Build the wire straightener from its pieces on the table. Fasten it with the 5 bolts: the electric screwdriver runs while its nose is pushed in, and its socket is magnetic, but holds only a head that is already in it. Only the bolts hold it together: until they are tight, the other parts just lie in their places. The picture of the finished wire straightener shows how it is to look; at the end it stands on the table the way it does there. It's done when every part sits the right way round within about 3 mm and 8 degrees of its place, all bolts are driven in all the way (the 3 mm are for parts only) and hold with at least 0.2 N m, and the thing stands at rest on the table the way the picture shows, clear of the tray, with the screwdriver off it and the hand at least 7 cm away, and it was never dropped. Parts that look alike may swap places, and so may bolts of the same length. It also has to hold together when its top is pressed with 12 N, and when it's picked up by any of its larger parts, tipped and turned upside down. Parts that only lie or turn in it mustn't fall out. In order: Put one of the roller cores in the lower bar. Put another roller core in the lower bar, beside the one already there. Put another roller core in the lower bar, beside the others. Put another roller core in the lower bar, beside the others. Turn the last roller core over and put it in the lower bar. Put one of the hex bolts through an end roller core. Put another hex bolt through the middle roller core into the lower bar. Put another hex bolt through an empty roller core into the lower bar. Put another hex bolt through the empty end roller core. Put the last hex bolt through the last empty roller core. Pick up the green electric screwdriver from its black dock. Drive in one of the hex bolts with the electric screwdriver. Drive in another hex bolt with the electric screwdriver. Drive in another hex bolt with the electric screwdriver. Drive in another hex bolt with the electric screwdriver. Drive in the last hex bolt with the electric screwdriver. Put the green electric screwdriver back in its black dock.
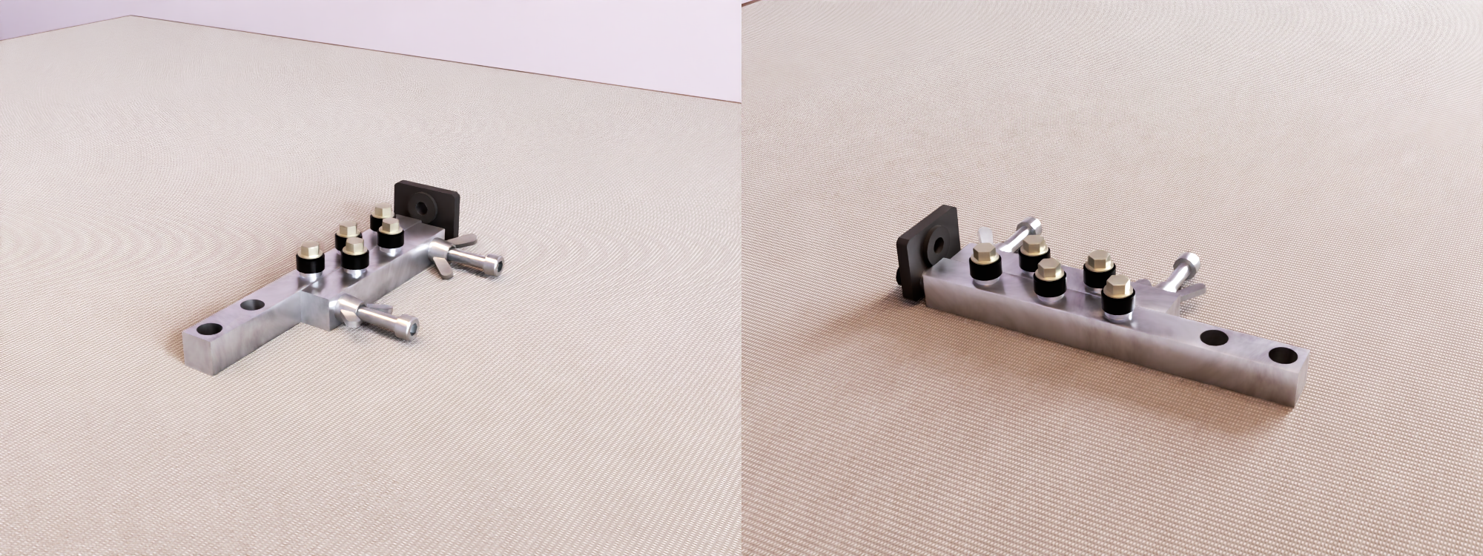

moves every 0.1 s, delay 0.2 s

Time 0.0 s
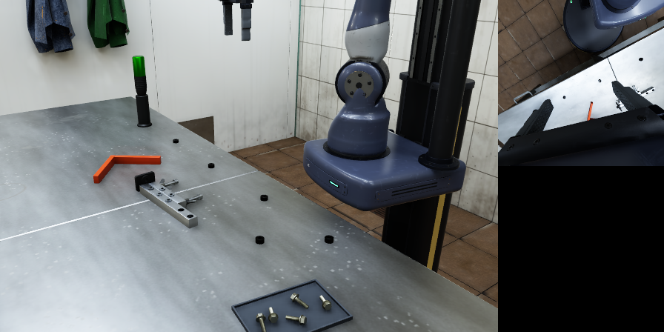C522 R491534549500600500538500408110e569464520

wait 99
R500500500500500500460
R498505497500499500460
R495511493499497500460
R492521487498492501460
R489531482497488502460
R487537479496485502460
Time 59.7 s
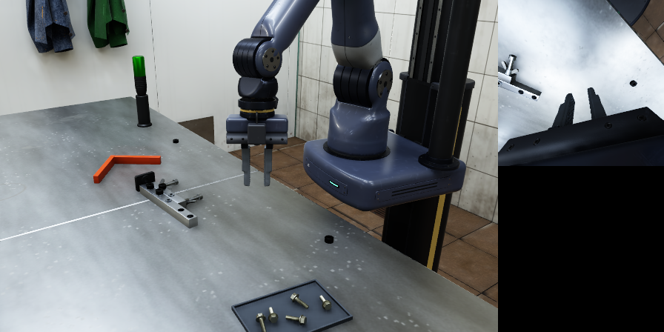C522 R504590450500599488600500498026e544469498

R546514481497491500500
R541517483498492500500
R533521487499493499500
R521521491499496499500
R511517496499498500500
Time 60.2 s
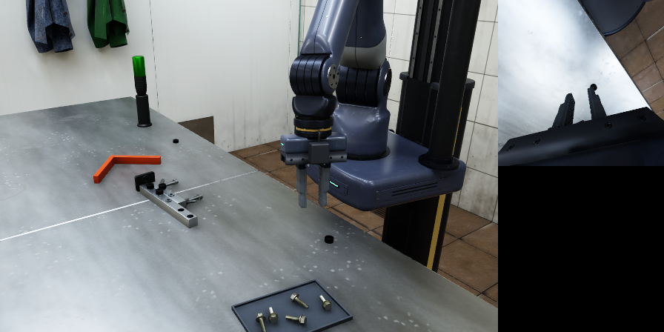C522 R529597440502599484599500517026e550469492

R504512499499499500500
R501506500
hold
hold
hold
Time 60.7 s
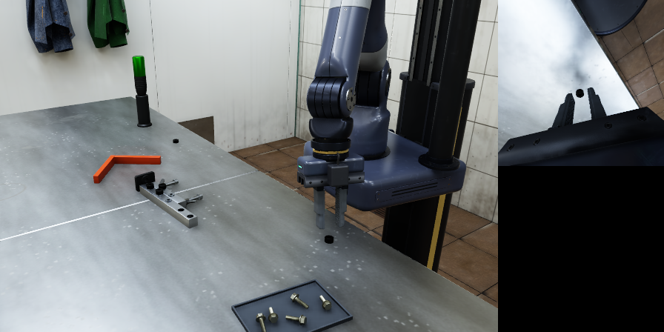C522 R536605437503599483598500521026e550473484

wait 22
R500499501500502500500
R500499500500507500500
R501500500500515500500
R501500500500522500500
R501499500500525500500
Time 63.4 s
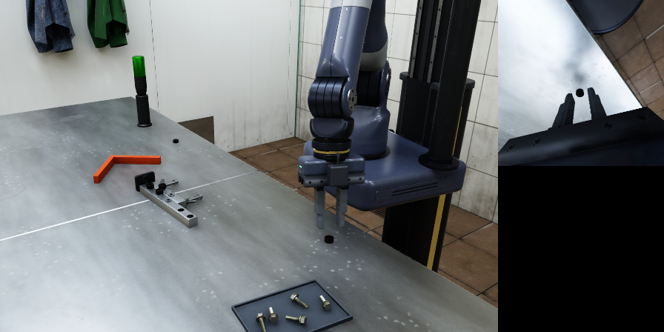C522 R536605437502599483599500513026e550473485

R501499500500523500500
R501500500499518500500
R500500500499513500500
R500499501500508499500
hold
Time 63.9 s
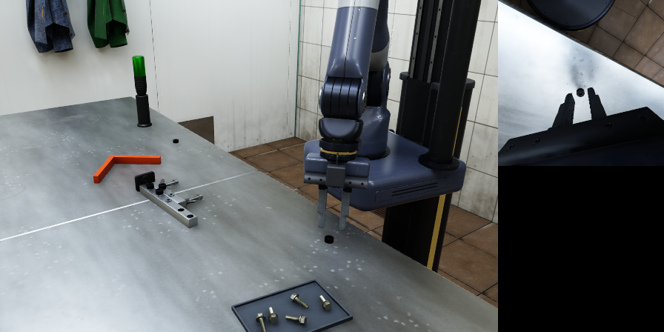C522 R536605437495598483597500475026e552472484

hold
hold
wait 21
R499502500501500500500
R498505498505500499500
R497507496508500498500
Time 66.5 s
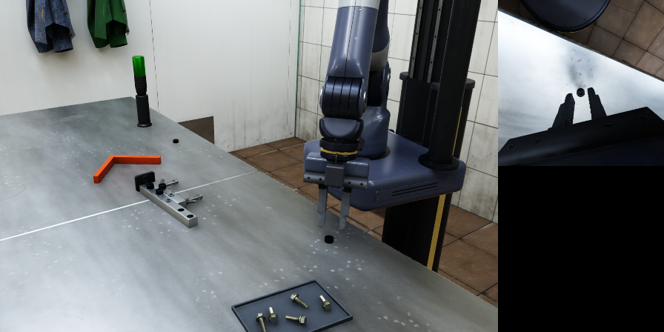C522 R536605437495599484595500470026e552472484

R498508497509500497500
R498507499507500498500
R499506500506501498500
R500505500504501499500
R499504500
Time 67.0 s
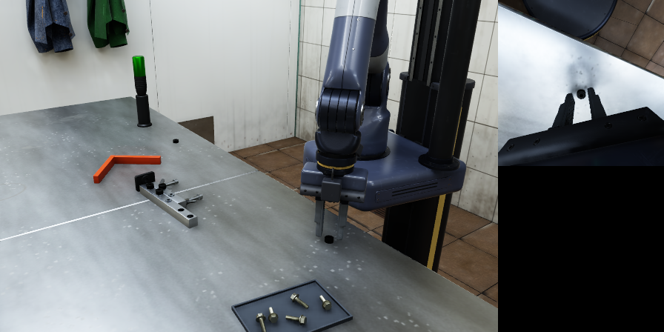C522 R535609435499600497595500470026e550476477

R500503501
R500502501
hold
hold
R500499501500500500473
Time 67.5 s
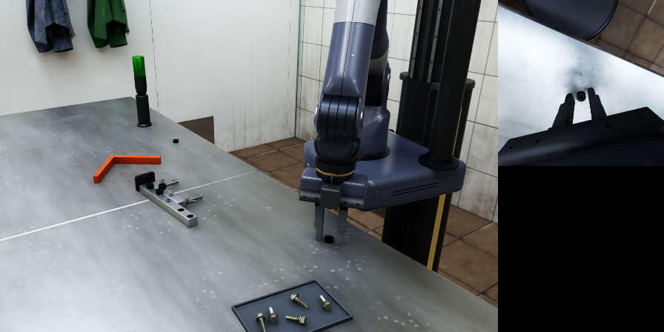C522 R535611435499600500595501469026e549478474

hold
hold
hold
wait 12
R500497501
R499490501500501500500
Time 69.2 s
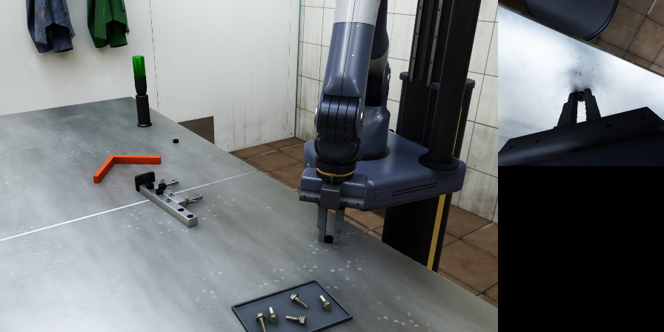C522 R535611435499600500595501469015e549478474

R495481503500503500500
R485473508500507500500
R475470513500511500500
R466473517500514500500
R460479520500517500500
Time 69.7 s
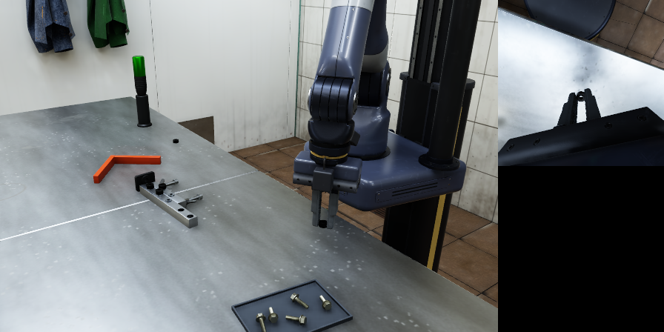C522 R531602437499600500593500462015e550475481

R457485521500519500500
R456488522500520500500
R457491522501521500500
R456493522501521500500
R455495522500522501500
